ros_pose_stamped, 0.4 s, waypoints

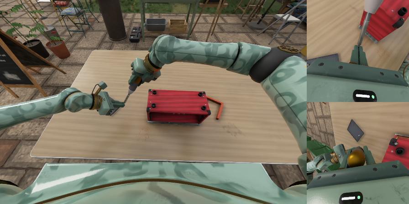R 474 86 241, 6 61 -79, 27 -77 -57, 34. L 424 169 126, 34 -61 -72, -87 -49 0, 2. Base. Head 0 57. Camera 140 0 590, 54 0 -84, 0 -100 0
right_pose: {position: {x: 0.4736, y: 0.0863, z: 0.2413}, orientation: {x: -0.939, y: -0.119, z: -0.073, w: 0.315}}
right_gripper: {position: 0.0338}
left_pose: {position: {x: 0.4238, y: 0.1686, z: 0.1255}, orientation: {x: 0.802, y: -0.466, z: 0.323, w: 0.190}}
left_gripper: {position: 0.0018}
base: {forward: 0.0000, left: 0.0000, turn_left: 0.000}
head: {pan: 0.000, tilt: 0.996}

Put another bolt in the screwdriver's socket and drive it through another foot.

right_pose: {position: {x: 0.4741, y: 0.0889, z: 0.2426}, orientation: {x: -0.923, y: -0.179, z: -0.086, w: 0.328}}
right_gripper: {position: 0.0242}
left_pose: {position: {x: 0.4235, y: 0.1693, z: 0.1268}, orientation: {x: 0.800, y: -0.465, z: 0.327, w: 0.190}}
left_gripper: {position: 0.0032}
base: {forward: -0.0006, left: -0.0005, turn_left: -0.001}
